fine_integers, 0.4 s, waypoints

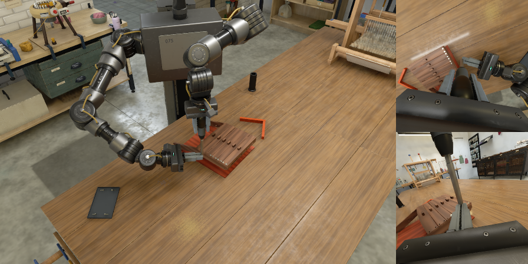R 540 -10 128, 1 100 -9, 100 -1 0, 2. L 541 1 275, 0 0 -100, 0 -100 0, 35. Base. Camera 1377 -139 1008, -74 11 -66, 17 98 -3
54008,-952,12844,-12809,-12713,-11674,175,54121,73,27544,-31400,-22,56,3463,0,0,0

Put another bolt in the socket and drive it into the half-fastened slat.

53949,-902,12965,-12735,-12673,-11708,0,54107,151,27497,-31436,159,119,2464,5,-2,6
